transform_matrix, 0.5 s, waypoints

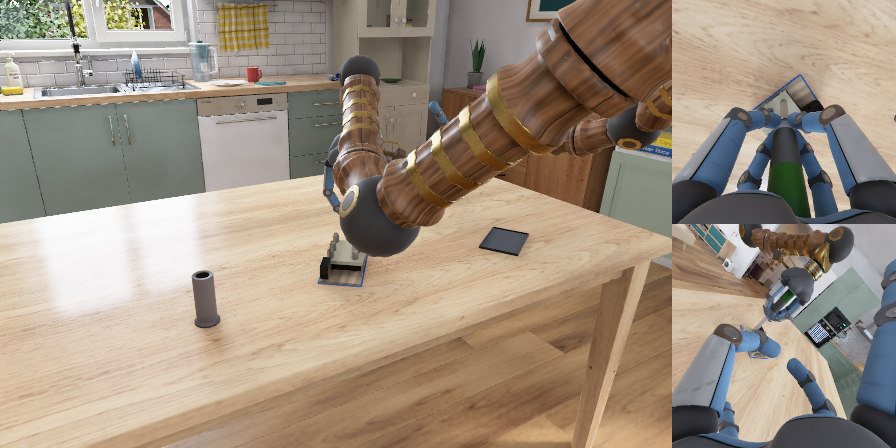R 714 -282 193, 0 100 0, 100 0 0, 19, tips 0 -19 162, 146 0 157, 0 20 163, -146 0 158. L 693 -5 145, -1 2 -100, -71 71 2, 18, tips 0 20 176, 18 -1 176, -1 -18 175, -19 2 176. Base. Camera 19 726 524, 66 -65 -38, -70 -71 0
right matrix: 0.000 1.000 -0.003 0.714 0.003 0.003 1.000 -0.282 1.000 0.000 -0.003 0.193; gripper: 0.019; thumb: 0.000 -0.019 0.162; index: 0.146 0.000 0.157; middle: 0.000 0.020 0.163; ring: -0.146 0.000 0.158
left matrix: -0.706 -0.708 -0.009 0.693 -0.708 0.706 0.017 -0.005 -0.006 0.019 -1.000 0.145; gripper: 0.018; thumb: 0.000 0.020 0.176; index: 0.018 -0.001 0.176; middle: -0.001 -0.018 0.175; ring: -0.019 0.002 0.176
base: 0.000 0.000 0.000

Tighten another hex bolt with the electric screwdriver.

right matrix: -0.001 1.000 -0.003 0.713 0.003 0.003 1.000 -0.282 1.000 0.001 -0.003 0.193; gripper: 0.020; middle: 0.000 0.020 0.162; ring: -0.145 0.000 0.158
left matrix: -0.706 -0.708 -0.009 0.709 -0.708 0.706 0.019 -0.028 -0.007 0.020 -1.000 0.166; gripper: 0.003; thumb: 0.000 0.007 0.168; index: -0.005 0.000 0.161; middle: 0.000 0.003 0.161; ring: 0.003 0.000 0.161
